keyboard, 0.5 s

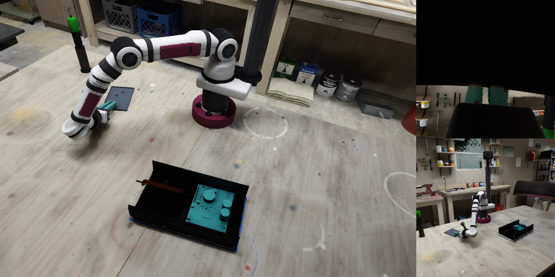R -318 656 788, 15 34 93, -99 -1 16, 6. Camera 1432, 6 72 69, 100 -8 0

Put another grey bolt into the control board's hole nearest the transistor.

> d3 r16 s13 k1 e1 j6 x6
